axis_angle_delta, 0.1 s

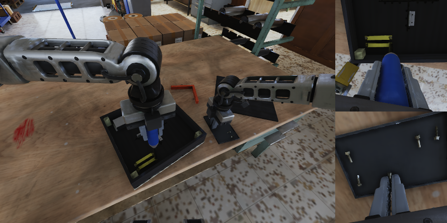R 482 -206 775, 0 0 -100, -97 -25 0, 4. L 331 38 947, 0 0 -100, 33 -94 0, 31. Base. Head -1 48. Camera 118 -1 1273, 67 -1 -75, -1 -100 0

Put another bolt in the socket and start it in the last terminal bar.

right position: 0.0 0.0 -0.1; rotation: 0.60 0.61 -0.51 0.1; gripper: 0.7
left position: 0.0 0.0 -0.5; rotation: 0.83 -0.09 0.56 0.1; gripper: 0.0
base: 0.0 0.0 0.0
